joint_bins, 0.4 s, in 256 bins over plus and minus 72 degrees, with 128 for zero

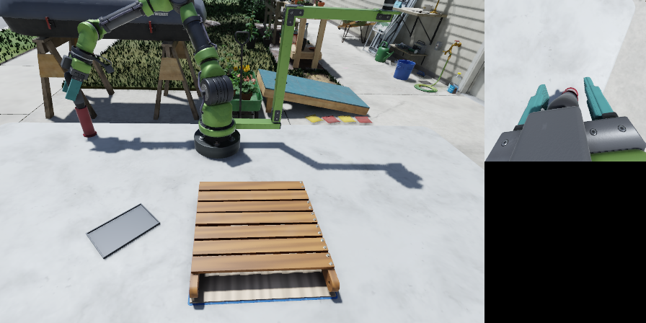R joints -27 -37 -117 99 -30 44 -43, -67 -505 170, 27 -46 -84, -86 -51 0, 60. Camera 838 10 551, -80 8 -60, 7 100 5

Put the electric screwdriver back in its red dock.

129 130 130 126 128 132 127 163
